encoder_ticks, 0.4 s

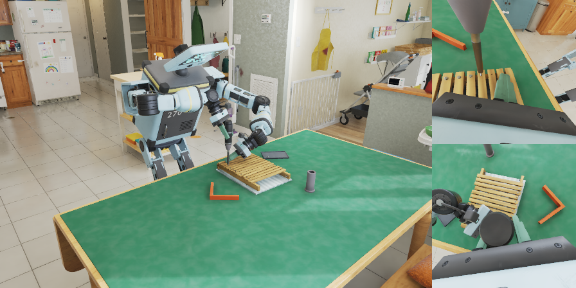R joints 127 22 -93 109 -110 74 -114, 527 3 221, 46 22 -86, 43 -90 0, 36. L joints 100 33 -94 82 -42 57 -89, 483 30 61, -32 -78 -53, -92 38 0, 0. Torso joints 387. Base. Camera 1716 -1017 804, -73 57 -37, 62 78 0
3499,2297,991,3290,799,2887,753,36,3182,2420,979,2984,1569,2695,1035,0,387,0,0,2048

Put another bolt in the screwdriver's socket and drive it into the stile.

3500,2297,991,3295,797,2889,756,26,3182,2420,978,2985,1568,2694,1036,0,388,0,0,2048
